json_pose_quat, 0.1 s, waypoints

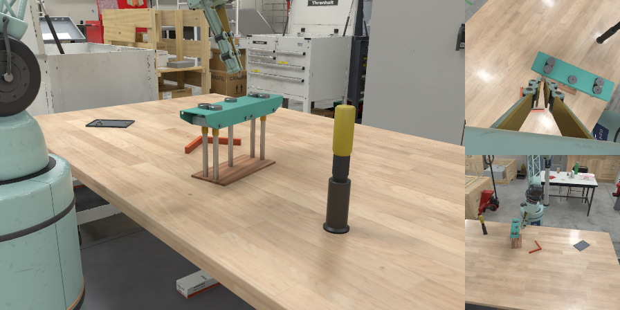R 555 -275 252, -1 -36 -93, -100 3 0, 8. Base. Camera -567 -690 371, 90 33 -30, 35 -94 0
{"arm": {"position": [0.555, -0.275, 0.252], "rotation": [0.132, 0.683, -0.707, 0.128], "gripper": 0.008}, "base": [0.000, 0.000, 0.000]}

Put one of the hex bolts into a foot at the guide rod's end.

{"arm": {"position": [0.541, -0.306, 0.242], "rotation": [0.150, 0.681, -0.701, 0.146], "gripper": 0.000}}
